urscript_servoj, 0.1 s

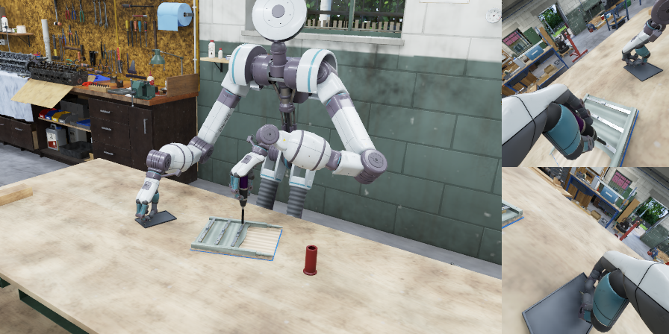R joints 34 20 -18 93 19 -68 10, 739 -201 772, 0 -1 -100, 99 16 -1, 0, tips 24 44 133, 27 73 135, 9 55 93. L joints 39 44 -37 127 30 -83 40, 574 156 924, -4 0 -100, -98 21 3, 22, tips 20 -31 153, 35 -72 154, 8 -75 154. Torso joints 525. Base. Camera 1921 1086 1608, -79 -52 -33, -56 83 3
servoj([0.6009, 0.3542, -0.3201, 1.6300, 0.3259, -1.1878, 0.1711]) # right
rq_move(255) # right
set_thumb([0.024, 0.044, 0.133]) # right
set_index([0.027, 0.073, 0.135]) # right
set_middle([0.009, 0.055, 0.093]) # right
servoj([0.6875, 0.7668, -0.6484, 2.2215, 0.5182, -1.4541, 0.6995]) # left
rq_move(207) # left
set_thumb([0.020, -0.031, 0.153]) # left
set_index([0.035, -0.072, 0.154]) # left
set_middle([0.008, -0.075, 0.154]) # left
set_torso([0.525])
set_base([0.000, 0.000, 0.0000])

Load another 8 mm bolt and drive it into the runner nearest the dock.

servoj([0.6165, 0.3756, -0.3401, 1.6040, 0.4271, -1.1548, 0.0682]) # right
set_thumb([0.024, 0.044, 0.134]) # right
set_index([0.026, 0.073, 0.136]) # right
set_middle([0.009, 0.054, 0.092]) # right
servoj([0.6884, 0.7670, -0.6477, 2.2230, 0.5199, -1.4566, 0.7001]) # left
rq_move(239) # left
set_thumb([0.022, -0.066, 0.141]) # left
set_index([0.032, -0.060, 0.150]) # left
set_middle([0.007, -0.055, 0.144]) # left
set_base([0.000, 0.000, -0.0002])
